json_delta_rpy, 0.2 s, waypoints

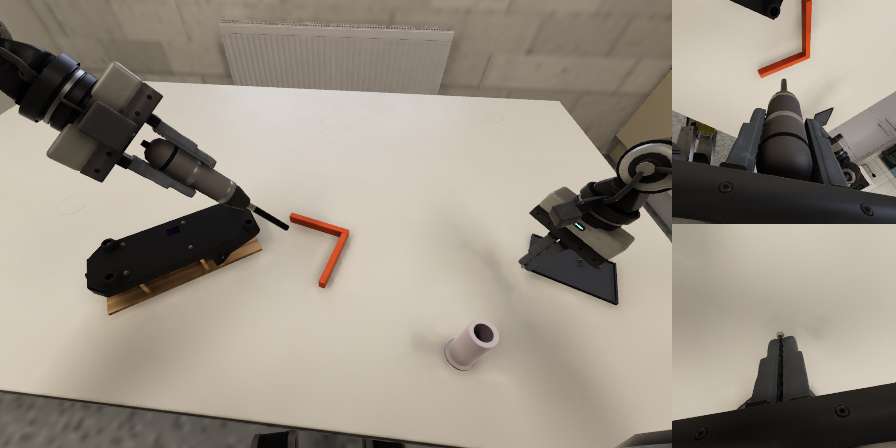R 350 -367 61, 0 25 -97, 89 44 11, 2. L 418 140 242, 2 -62 -78, 58 -63 51, 35. Base. Head -6 50. Camera 117 -8 482, 64 -7 -77, -10 -99 0

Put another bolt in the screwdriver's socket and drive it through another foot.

{"right": {"position": {"x": 9.7, "y": 52.0, "z": 2.2}, "rotation": {"roll": 3.6, "pitch": 1.2, "yaw": -2.9}, "grip": 0.00}, "left": {"position": {"x": -0.1, "y": 0.2, "z": 1.0}, "rotation": {"roll": -0.2, "pitch": 0.0, "yaw": 0.0}, "grip": 0.23}, "base": {"forward": -0.1, "left": 0.0, "turn_left": 0.0}}
